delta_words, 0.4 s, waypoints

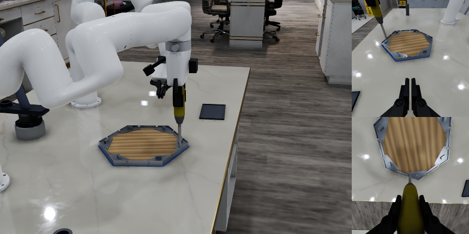R 4 431 1167, 1 100 0, 19 -1 98, 34. L -65 526 1484, -19 52 -83, -97 0 23, 4. Camera 620, -1 39 92, 100 2 0

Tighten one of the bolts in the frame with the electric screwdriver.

R right 1 down 2 cw 32 close 34 L left 1 tipaway 0 open 3
